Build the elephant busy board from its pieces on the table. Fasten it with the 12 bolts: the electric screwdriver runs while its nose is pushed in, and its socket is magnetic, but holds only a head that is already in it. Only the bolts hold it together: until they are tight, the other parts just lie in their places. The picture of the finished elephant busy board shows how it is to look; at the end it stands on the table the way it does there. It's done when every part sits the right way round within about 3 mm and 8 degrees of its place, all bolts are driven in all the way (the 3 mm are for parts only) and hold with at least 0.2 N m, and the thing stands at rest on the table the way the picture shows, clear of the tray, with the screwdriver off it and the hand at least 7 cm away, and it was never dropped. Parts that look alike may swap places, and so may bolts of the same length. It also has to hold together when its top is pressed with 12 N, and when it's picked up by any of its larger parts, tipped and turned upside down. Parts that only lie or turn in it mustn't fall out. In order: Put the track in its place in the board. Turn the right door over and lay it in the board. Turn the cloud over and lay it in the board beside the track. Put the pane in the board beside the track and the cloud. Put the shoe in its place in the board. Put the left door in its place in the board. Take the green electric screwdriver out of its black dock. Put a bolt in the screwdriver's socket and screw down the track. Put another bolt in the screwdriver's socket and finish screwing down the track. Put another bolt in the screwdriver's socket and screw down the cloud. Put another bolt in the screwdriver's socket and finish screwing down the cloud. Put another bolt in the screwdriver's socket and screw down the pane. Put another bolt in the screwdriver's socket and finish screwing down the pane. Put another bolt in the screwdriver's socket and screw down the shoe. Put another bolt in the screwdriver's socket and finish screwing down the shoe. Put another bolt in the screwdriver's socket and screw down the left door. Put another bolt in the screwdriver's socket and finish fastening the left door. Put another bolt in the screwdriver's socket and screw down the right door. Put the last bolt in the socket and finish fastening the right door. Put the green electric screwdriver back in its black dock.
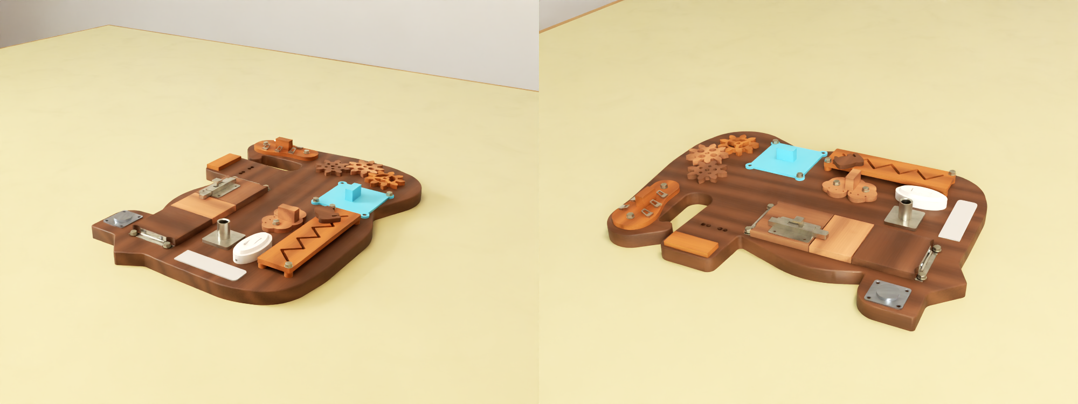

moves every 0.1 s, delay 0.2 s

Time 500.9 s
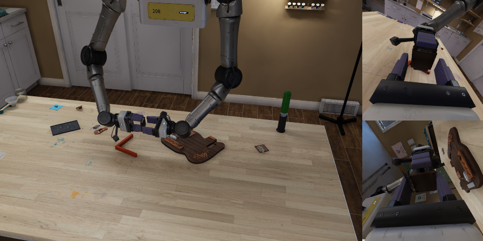C533 R454716582597500477505598519058e390656644 L455717582403500523523480595061e553666606

L498500499
hold
hold
L500500500500500500460
L500500500500500500460
L500500500500500500460
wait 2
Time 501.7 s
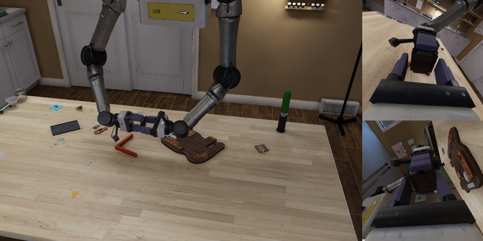C533 R454716582597499477505598519058e390656644 L453717582403500523523480595061e552666606

L500500500500500500460
L500500500500500500490
L500500500500500500490
L500500500500500500490
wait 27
R500500500500500500514
R500500500500500500511
hold
hold
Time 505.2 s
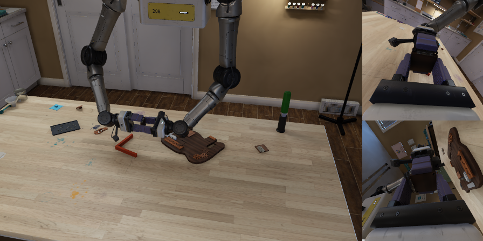C533 R454716582597500477505598519058e390656645 L453717582403500523523480595050e552666606

hold
hold
hold
R497500501 L502500500
R494501502 L505500500
R487501503 L510502501498500499500
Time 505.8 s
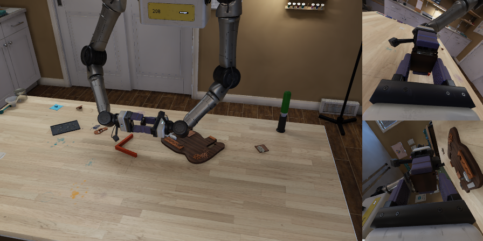C533 R454716582597499477505598519069e390656645 L453717582403500523523480595050e552666606

R481500504498500501500 L514505503496500496500
R477499505494500503500 L519508507492500491500
R478498506489499506500e492496513 L523511514488501485500e538496500
R482497506482499510500 L526515520484503480500
R486496505476498513500 L527517524482504477500
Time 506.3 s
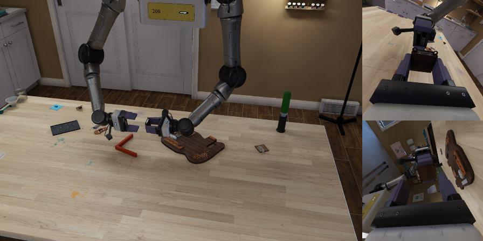C533 R444715584597502478500599511069e386654648 L461720585404515523521487597050e564665607

R490496503477498513500 L523515521483504479500
R493497502481498510500 L518511516487504484500
R496497502485498508500 L515510513490504487500
R496497501486498507500 L514509513491504488500
R495497502485498508500 L514508515491504488500e508498506
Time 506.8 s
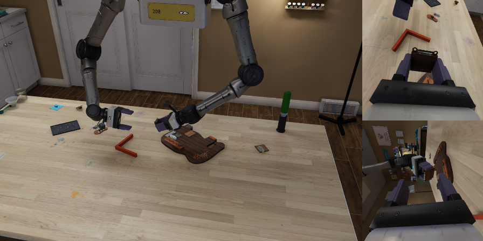C533 R439714586597513478481595474069e382651653 L473727595417552520527506596050e579660598

R495498503483497509500 L516509517490505486500e507504533
R494498504482496510500 L519511518489506483500e505506546
R494497504480495511500 L522513518488507480500
R494496504475493514500 L526516521486509477500
R493495505472492516500 L529518526485511474500
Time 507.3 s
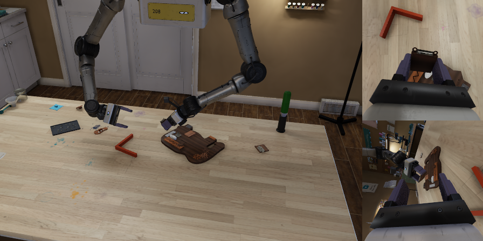C533 R436712588595523478469577444069e379648657 L482732604436575516539514591050e583660611

R492495504471490516500 L530518527486513472500
R491496504471489516500 L529518525487513472500
R491496503471488516500 L528518522489513473500
R492496505472487516500 L524518520492512477500
R492496504473486516500 L519516515495509482500
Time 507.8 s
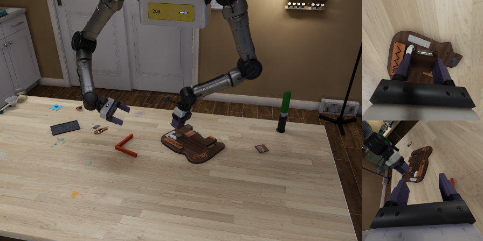C533 R432710590590539479467527410069e374644663 L497741617481598504564509576050e580662624

R492495503473485515500 L513513510497506488500
R492495503474484515500 L508511505498504493500
R492495504474483516500 L504509503
R491494504475482516500
R491495505475481515500 L500501500
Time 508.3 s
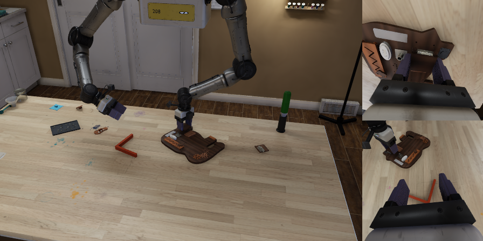C533 R428708592582554481495473404069e370639666 L503748622501600499572500569050e575663626

R490495504476480514500
R491495504477479515500
R490496504477478515500
R491497505478478514500
R491496505479477514500
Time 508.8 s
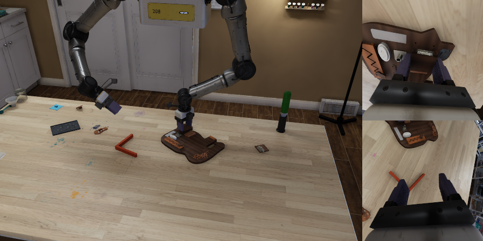C533 R422705594572567483540440431069e364633667 L503748622501600499572500569050e575663626

R491495505480476514500
R490495504480475514500
R491495505481474514500
R491494504482474514500
R491495504483473513500
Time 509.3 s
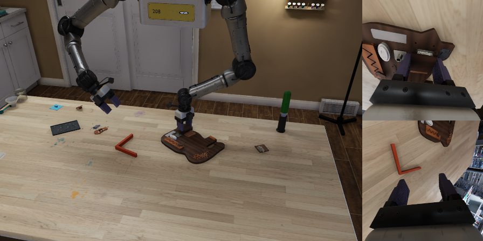C533 R418703596561578486576438482069e359626667 L503748622501600499572500569050e575663626

R491496505484472513500
R490496505485472513500
R490496505486472513500
R490495504487471512500
R490494504488470512500
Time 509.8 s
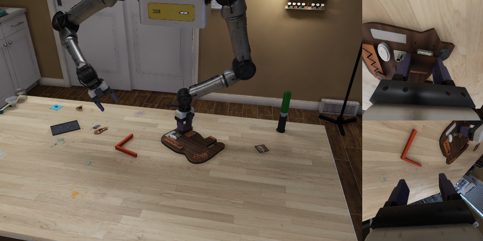C533 R412700598547587489583460540069e355620665 L503748622500600499572500569050e575663626

R490494503488469512500
R490495505489469512500
R490495505491469511500
R491494505492468511500
R491494504492468511500
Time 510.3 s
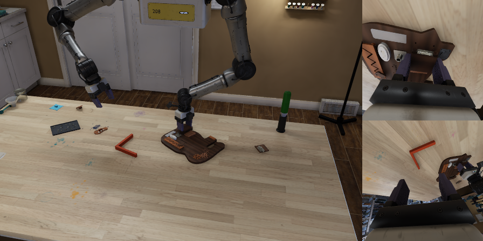C533 R407697601533594493551489585069e351614662 L503748622501600499572500569050e575663626

R492494505494468511500
R491494505495467511500
R491494505496467510500
R490494505497467510500
R490494504498467510500
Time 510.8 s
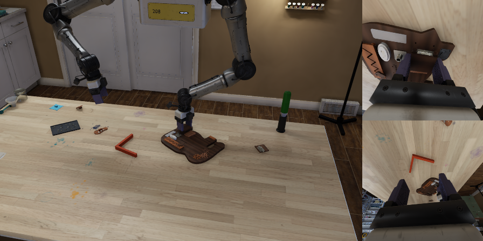C533 R403694603517599497494504600069e349610660 L503748622501600499572500569050e575663626

R491494504499468509500
R492495503499471507500
R493496502500477506500
R495497501501484505500
R498498500500490503500
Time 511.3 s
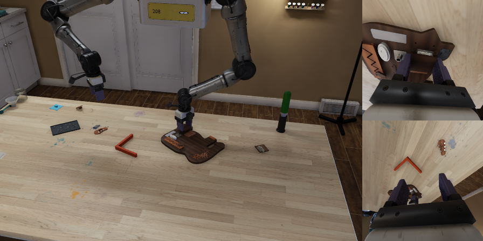C533 R398691605503600500443502582069e347607658 L503748622501600499572500569050e575663626

R499499500
R500500500500499500500
R500500500
hold
hold
hold
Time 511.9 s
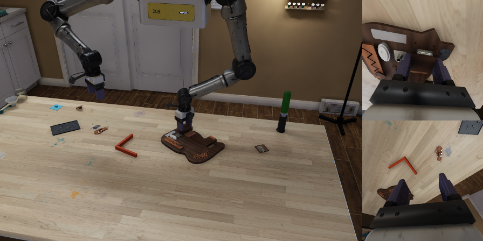C533 R398691605500600501436500576069e347607657 L503748622501600499572500569050e575663626

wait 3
L500502500
L499506501
L499509502
L499509502
L499507500
L500505499
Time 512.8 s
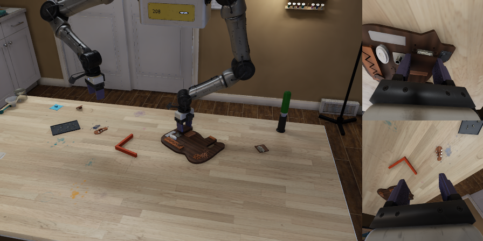C533 R398691605500600501436500577069e347607657 L503751622501600499572500569050e573664626

L500504499
L501503499
L500502499
L500502499
hold
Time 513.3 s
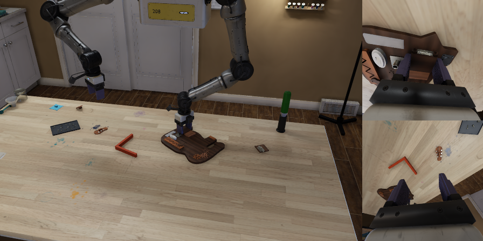C533 R398691605500600501436500577069e347607657 L503753622500600499572500569050e572664625

hold
hold
hold
L501501500
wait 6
L501500499500500500514
L501500499500500500504
hold
L501498499
L501494499
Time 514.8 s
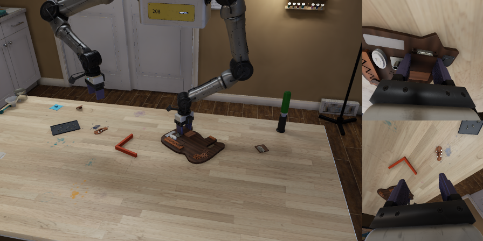C533 R398691605500600501436500577069e347607657 L502754622500600499573500569050e572664625

L499488500
L499483500500500500514
L499483500
L500487501
L499492502
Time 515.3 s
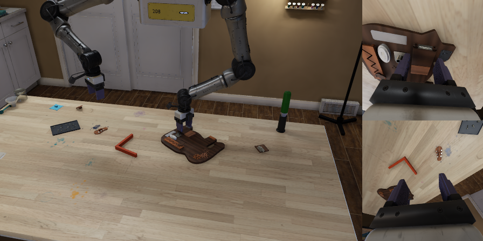C533 R398691605500600500436500577069e347607657 L503747622500600499572500569054e575663626

hold
hold
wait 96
R500500501 L500499500
R503503504500498500500 L500497500
R507507508499495499500 L500493500
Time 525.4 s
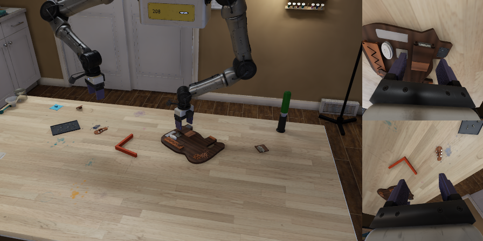C533 R398691605500600500436500577069e347607657 L502745622500600499572500569068e576663626

R515513515497489498500 L501486500
R521518522496485498500 L503479498
R527523527495481497500 L511474493
R530526529493478496500 L517471485
R531528532493477497500 L524473477
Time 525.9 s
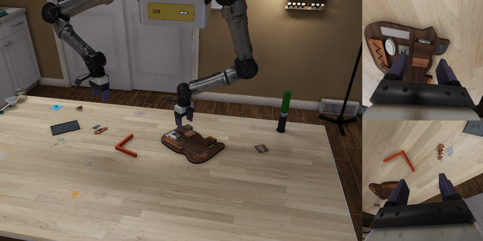C533 R404697613503600497423505564069e349611660 L503738622500600499572500569068e581661626

R530528534492477498500 L528476471
R530527534492476498500 L532477468e532484485
R529526533492476498500 L533476469
R529526532491477499500 L533476469
R529526532491478500500 L532477466
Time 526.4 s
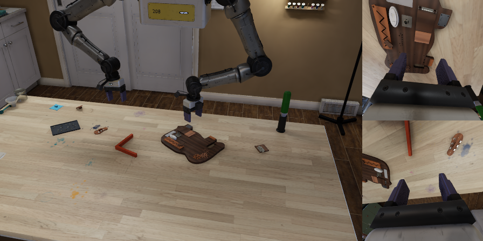C533 R420711630512598486404515525069e356620667 L517724608500600499572500569068e597654618

R529526532491478500500 L531477467
R528526532490477500500 L531477469
R529526533489477501500 L532477470
R531525535489478502500 L533478470
R531526535489479502500 L534478469
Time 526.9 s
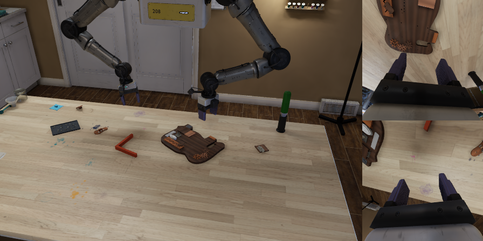C533 R435726647520595476403516480069e366631675 L534712592500600499572500569068e612641607

R530527535489479502500 L535477468
R527525532490480503500 L534475468
R524521527491483503500 L533474471
R517514519493488502500 L528477475501500501500
R511509513496492501500 L524481477
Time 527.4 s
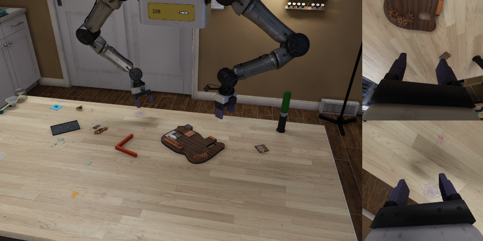C533 R451739665527590467418504443069e381641684 L552699576500600499572500569068e626622598

R504505506498496500500 L517487482500500500500
L512492487
L506496493
hold
hold
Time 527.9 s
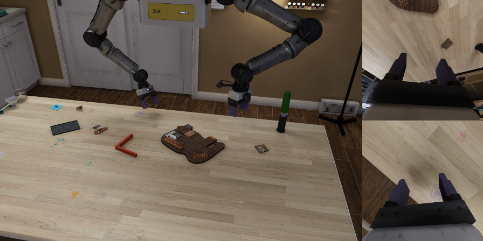C533 R455743670530588464424500435069e385642686 L562691566500600500572500569068e631610594

hold
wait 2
B501498500
B501491500
B500481500
B500471501
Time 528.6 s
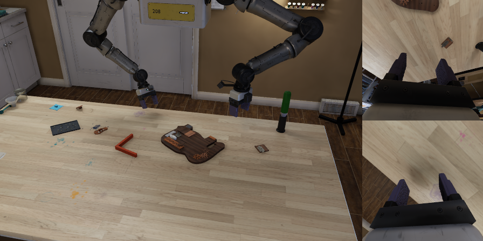C533 R454743670530588464424500435069e383642685 L562691566500600500572500569068e630610594

R498499501 B501463501
B502455501
B502448501
B502441502
B502436502
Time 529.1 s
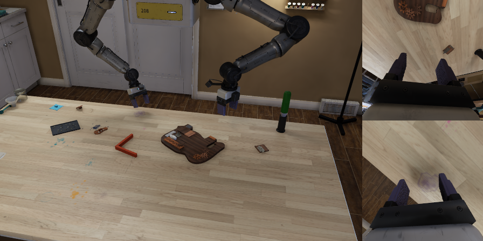C533 R436743673530588464424500435069e363642689 L545691569500600500572500569068e610610599

B501433501
B501430501
B502429502
B502428502
B501430502
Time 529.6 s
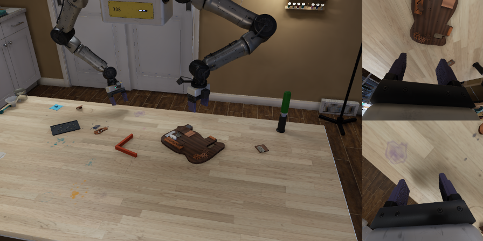C533 R402743680531588465424500435069e328642696 L511691577500600500572500570068e575610607

B501432501
B502436501
B501441501
B501447502
B501454501
